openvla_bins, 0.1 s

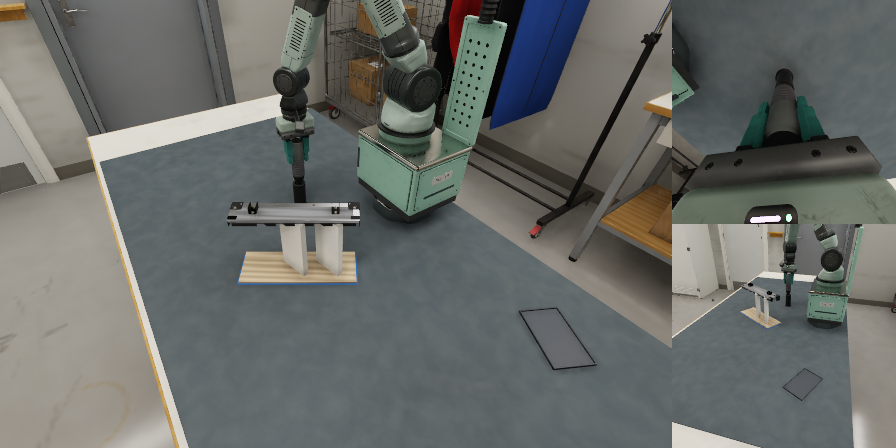R -113 -196 1067, 0 77 64, -91 27 -32, 37. Camera 1482, 0 -76 -65

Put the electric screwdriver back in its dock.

128 128 128 128 128 128 146
